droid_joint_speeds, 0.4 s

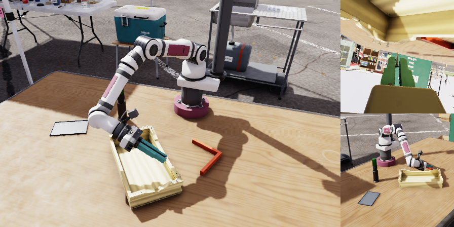R joints 24 66 67 23 106 0, 470 10 106, 2 90 -44, -99 -4 -13, 6. Camera 1044 201 688, -79 -23 -56, -29 96 2

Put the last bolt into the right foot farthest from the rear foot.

[-0.15, 0.24, -0.22, 0.11, 0.09, 0.32, 0.96]
